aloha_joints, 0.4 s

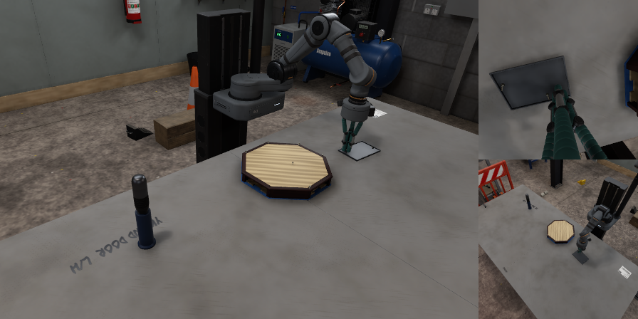R joints -56 56 34 100 -14 54 -38, 531 131 16, 0 0 -100, 41 -91 0, 5. Torso joints 610. Base. Camera 1183 -1043 715, -63 58 -52, 66 75 4
[-0.985, 0.982, 0.592, 1.737, -0.249, 0.942, -0.665, 0.04, 0.610, 0.000, 0.000, 0.000]

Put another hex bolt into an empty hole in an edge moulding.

[-0.987, 0.982, 0.596, 1.739, -0.247, 0.936, -0.661, 0.15, 0.610, 0.000, 0.000, 0.000]
